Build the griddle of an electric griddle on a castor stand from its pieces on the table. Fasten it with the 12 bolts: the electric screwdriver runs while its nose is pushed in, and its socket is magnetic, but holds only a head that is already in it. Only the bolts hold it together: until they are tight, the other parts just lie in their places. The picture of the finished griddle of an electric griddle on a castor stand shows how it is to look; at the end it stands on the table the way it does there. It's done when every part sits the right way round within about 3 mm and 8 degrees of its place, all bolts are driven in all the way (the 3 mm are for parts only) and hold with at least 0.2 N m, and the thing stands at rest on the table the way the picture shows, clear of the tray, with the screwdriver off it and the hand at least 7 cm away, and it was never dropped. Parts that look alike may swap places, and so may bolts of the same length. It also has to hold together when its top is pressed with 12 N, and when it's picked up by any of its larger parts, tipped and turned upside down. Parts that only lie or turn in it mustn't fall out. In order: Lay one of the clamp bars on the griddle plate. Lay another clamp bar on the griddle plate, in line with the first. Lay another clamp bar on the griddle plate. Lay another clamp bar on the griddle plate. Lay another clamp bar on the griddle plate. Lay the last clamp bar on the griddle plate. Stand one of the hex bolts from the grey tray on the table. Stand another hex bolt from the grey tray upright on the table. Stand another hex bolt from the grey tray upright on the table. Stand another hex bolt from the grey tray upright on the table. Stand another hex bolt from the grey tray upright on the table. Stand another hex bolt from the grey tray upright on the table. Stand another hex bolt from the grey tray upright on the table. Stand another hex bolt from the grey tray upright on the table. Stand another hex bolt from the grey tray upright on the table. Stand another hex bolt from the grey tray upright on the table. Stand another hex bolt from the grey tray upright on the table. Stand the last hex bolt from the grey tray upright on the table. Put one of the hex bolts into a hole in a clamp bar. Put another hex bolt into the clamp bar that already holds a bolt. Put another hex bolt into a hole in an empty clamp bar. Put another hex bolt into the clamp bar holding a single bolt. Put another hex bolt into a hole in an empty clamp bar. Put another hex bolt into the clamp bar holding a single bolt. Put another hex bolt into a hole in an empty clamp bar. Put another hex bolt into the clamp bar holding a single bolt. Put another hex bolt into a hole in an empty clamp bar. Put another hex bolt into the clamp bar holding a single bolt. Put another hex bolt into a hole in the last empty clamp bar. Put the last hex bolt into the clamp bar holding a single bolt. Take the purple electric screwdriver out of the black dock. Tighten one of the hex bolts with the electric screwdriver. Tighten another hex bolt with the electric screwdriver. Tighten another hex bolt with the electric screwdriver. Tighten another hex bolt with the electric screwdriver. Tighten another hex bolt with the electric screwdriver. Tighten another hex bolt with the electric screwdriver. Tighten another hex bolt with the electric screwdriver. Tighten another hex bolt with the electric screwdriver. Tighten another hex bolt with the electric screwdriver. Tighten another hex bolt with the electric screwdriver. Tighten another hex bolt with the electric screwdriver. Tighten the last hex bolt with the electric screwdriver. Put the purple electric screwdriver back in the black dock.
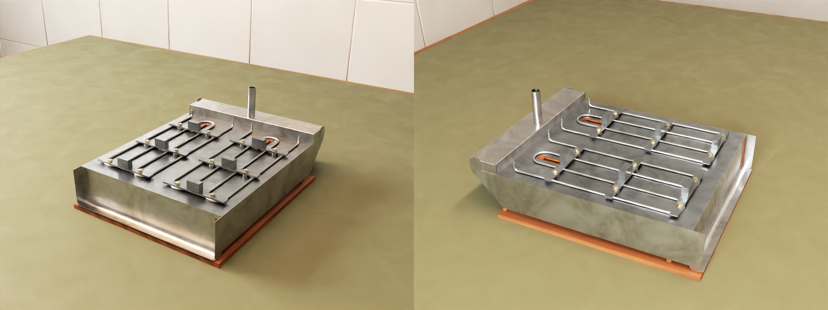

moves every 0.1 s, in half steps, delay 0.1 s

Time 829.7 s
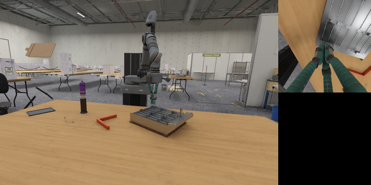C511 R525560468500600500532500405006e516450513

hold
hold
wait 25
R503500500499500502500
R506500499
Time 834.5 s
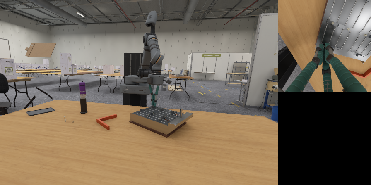C511 R527563467498600500532500405006e518451512

R502510501
R500500500
hold
hold
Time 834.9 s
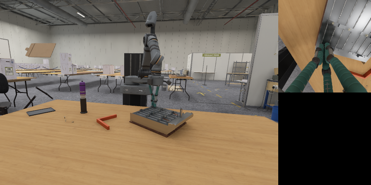C511 R527564467498600500532500405006e518453512

hold
hold
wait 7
R500502500500500497500
R500502500499500494500
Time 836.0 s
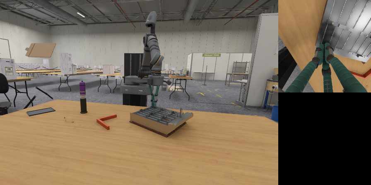C511 R527564467499600500532500405006e518452512

R498502499
hold
R501504498
hold
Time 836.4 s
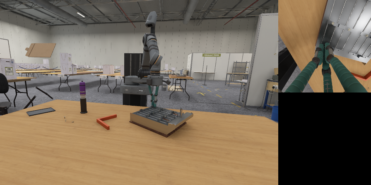C511 R527564467501600500532499405006e517452512

R503502500
R502502501
hold
hold
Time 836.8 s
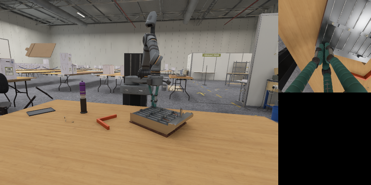C511 R527564467501600499532499405006e518452512

R499502502
hold
R498502499
hold
hold
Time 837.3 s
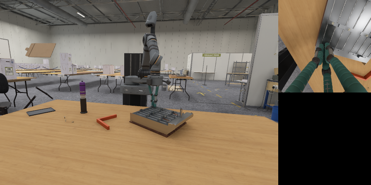C511 R527564467501600500532499405006e517452512

R500502500
R500500500
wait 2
R500500500500500500514
R500500500500500500506
hold
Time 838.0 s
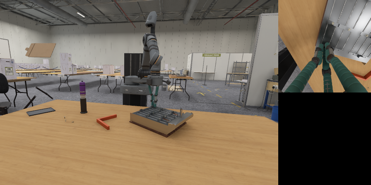C511 R527564468501600500532499405014e517452512

hold
R500498500
R500494500
R500490500500500500522
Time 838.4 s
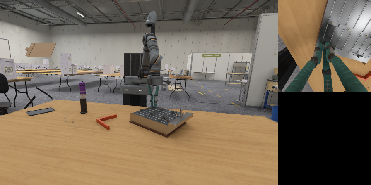C511 R527563468501600500532499405012e517452513

R500482500
R500478500
R500480500
R500488500
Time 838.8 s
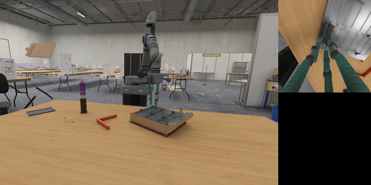C511 R527559468501600499532499405034e517451515

R500494500
hold
hold
hold
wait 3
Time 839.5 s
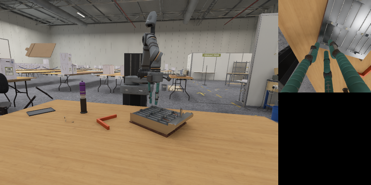C511 R527558468501600500532499405034e517451515

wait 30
R500494500
R498488499
R494484498500502500500
R485484496500504500500
R469488492500506500500
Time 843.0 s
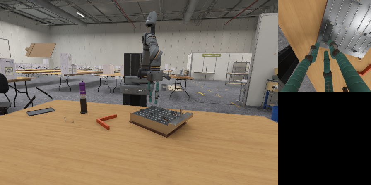C511 R526556467501600499531499405034e515450517

R452496487500510500500
R432500481501516498500
R416500479501520498500
R407500478502520501500
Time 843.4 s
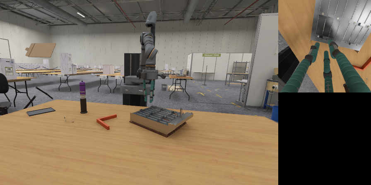C511 R513555464502600499522499402034e508450514

R404498475502522501500
R403498472500522500500
R400500473499522502500
R402500474499522502500
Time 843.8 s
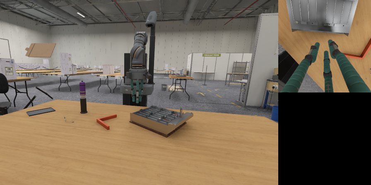C511 R492554458502600500505500400034e497451508

R402500474499522502500
R402500474500522500500
R401502476500522500500
R404502475499522502500
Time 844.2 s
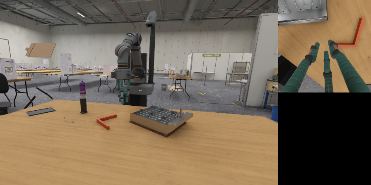C511 R470554453502600500488500401034e485454501

R404500475499522502500
R402500474500522503500
R400500473499522502500
R402500474500524500500
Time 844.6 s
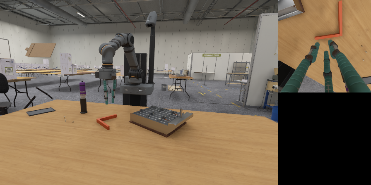C511 R451554448501600500473500404034e475457496

R404500475500522500500
R404502475499522502500
R401502476499522502500
R401502476499522502500
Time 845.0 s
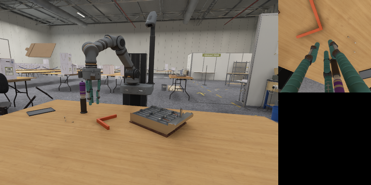C511 R427555442501600501455501411034e455466488

R402502474497522500500
R408502473497522500500
R412504477499520502500
R427514480499516502500
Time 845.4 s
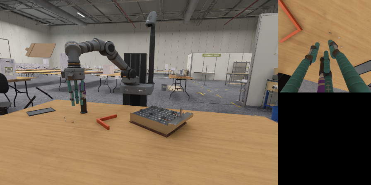C511 R409555437501600500442501418034e442474484

R442526484499512502500
R462538487497508500500
R479550492497504500500
R491554496
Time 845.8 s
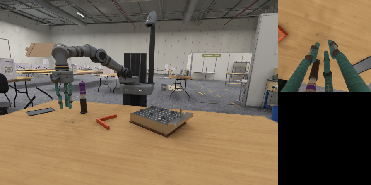C511 R395562434501600500434501425034e430488480

R498548496
R498536499
R501526498499500502500
R500516500
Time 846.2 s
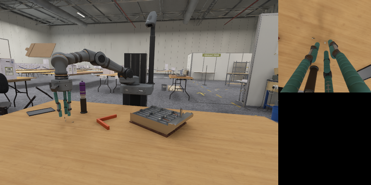C511 R394572434501600500434501425034e430491479

R501508498
hold
hold
hold
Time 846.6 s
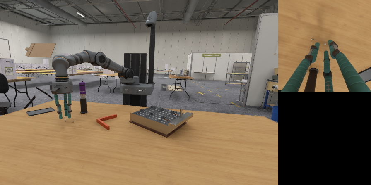C511 R395573433500600500434500425034e431491479

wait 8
R500502500500500500481
R497506500500500503500
R497508500502502504500
R500510500502502504500
R500512500
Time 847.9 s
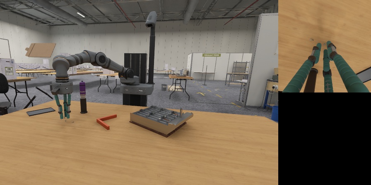C511 R394574433499600500433499426014e432491479

R500516500
R500516500
R500512500
R500506500
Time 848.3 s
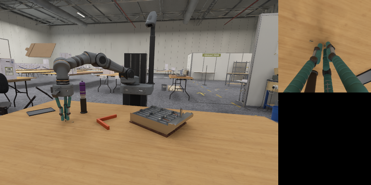C511 R394578433498600501433499425015e432493478

hold
hold
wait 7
R500500500500500500485
hold
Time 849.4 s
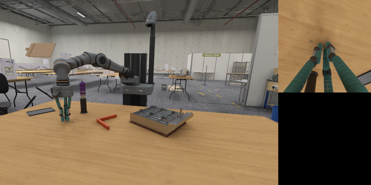C511 R394578433498600501433499425015e432493478

hold
hold
hold
hold
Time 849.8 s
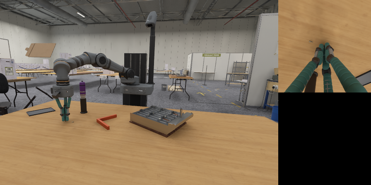C511 R394578433498600501433499425006e432493478

hold
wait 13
R500498500
R498494499
R498486499
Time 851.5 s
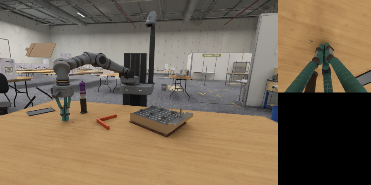C511 R394578433498600501433499425006e432493478

R500476500
R500466500
R500456500
R502450501
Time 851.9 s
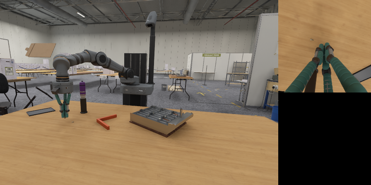C511 R394570433498600500433499425006e432489479

R509444502
R521448506
R540462510
R559478514
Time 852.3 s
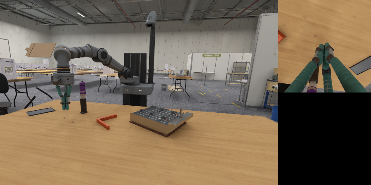C511 R399560434498600500433499425006e436482481

R577490518
R588496519e578458516
R596500522
R600500523
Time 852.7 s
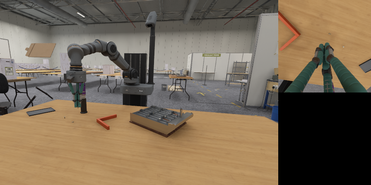C511 R417558438498600500433498425006e452471485

R599500522
R599500522502500497500
R599500522
R599500522
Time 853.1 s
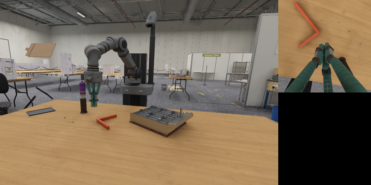C511 R439558443499600500433499426006e469464490

R599500522
R599500522
R600500520
R602498521
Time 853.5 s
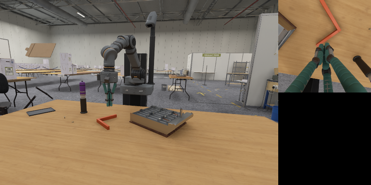C511 R461559448499600500433499426006e483459496

R600498523500498497500
R599498522
R597500520
R598502519
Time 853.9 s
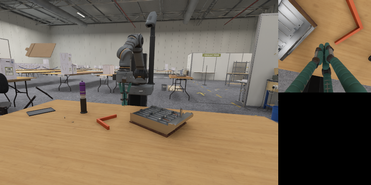C511 R481558452499600500434499425006e493456501

R597502520
R594500521
R594500521
R587500518
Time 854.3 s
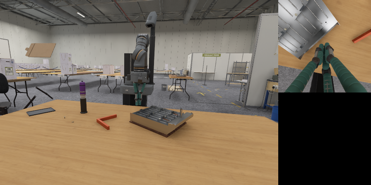C511 R504558457499600500434500425006e508454507

R572500514500500497500
R553502510
R532504507
R519506504
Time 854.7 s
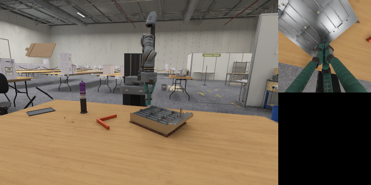C511 R516559459500600500434500425006e514454509

R509508502
R501506498
hold
hold
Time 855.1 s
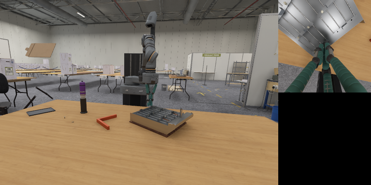C511 R518560459501600500434500425006e515455509

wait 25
R500502500
R501502498502500501500
R502504497
R502506494503500500500
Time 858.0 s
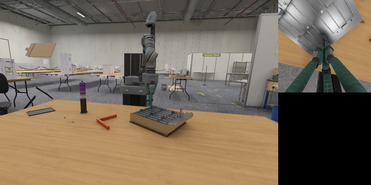C511 R518560459500600500434500425006e515455508

R500508493503500500500
R499506494
R500504500
R502502501
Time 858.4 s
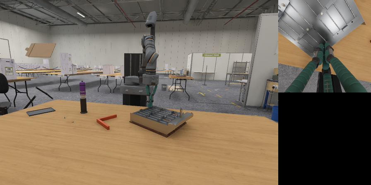C511 R518562458500600502434502425006e515456506

R500502500
R500502500
hold
hold
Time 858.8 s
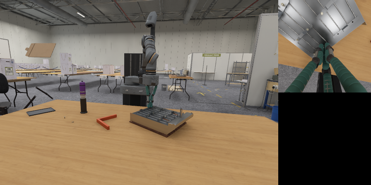C511 R518562458500600502434502425006e515456506

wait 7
R500500500497500500500
R500500500494500501500
hold
hold
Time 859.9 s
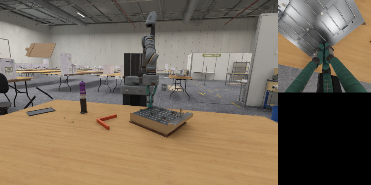C511 R518562458500600500434500425006e515456507

hold
hold
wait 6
R500502500
R500508500e504510501
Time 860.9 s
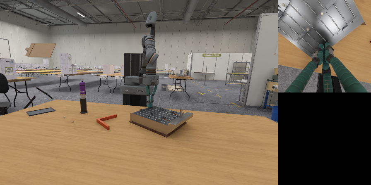C511 R518562458500600499434500425006e515456508

R500512500
R500510500
Re502508501
R500500500
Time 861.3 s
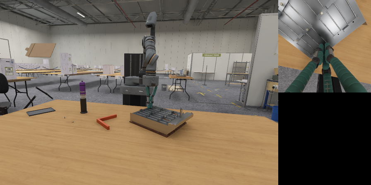C511 R518564458500600499434500425006e516458508

hold
hold
hold
hold
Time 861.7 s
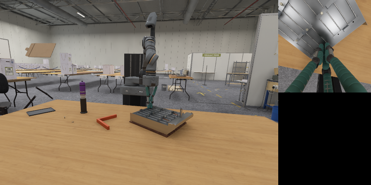C511 R518564458500600500434500425006e516458508

hold
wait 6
R501502498501500498500
hold
R500504497
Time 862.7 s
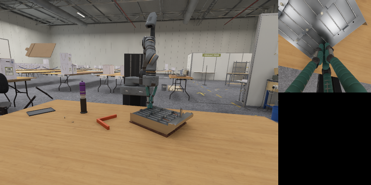C511 R518564458500600500434500425006e516458508

hold
R501502498
hold
R502504501
hold
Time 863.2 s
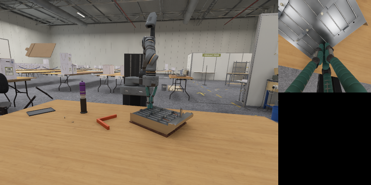C511 R518564458501600500434500425006e516458507

hold
R499504502
hold
R497502500
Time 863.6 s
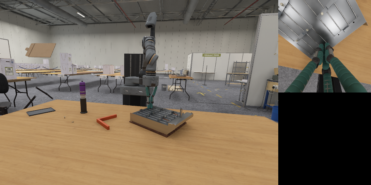C511 R518564458501600500434500425006e516458508

R498502499
hold
R500502500
hold
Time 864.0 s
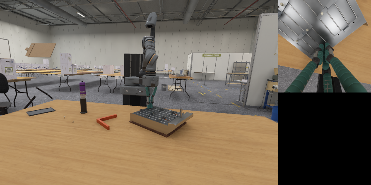C511 R518564458501600500434500425006e516458507

R500500500
hold
R500500500500500500514
R500500500500500500506
hold
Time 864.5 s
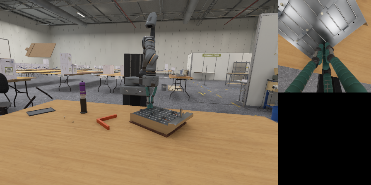C511 R518564458501600500434500425015e516458508

hold
hold
R500496500
R500492500500500500522
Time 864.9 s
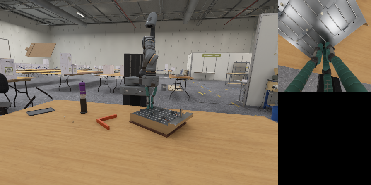C511 R518564458501600500434500425012e516458507

R500486500
R500480500
R500480500
R500484500
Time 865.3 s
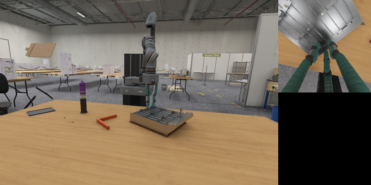C511 R518560458501600500434500425034e515457509

R500490500
hold
hold
hold
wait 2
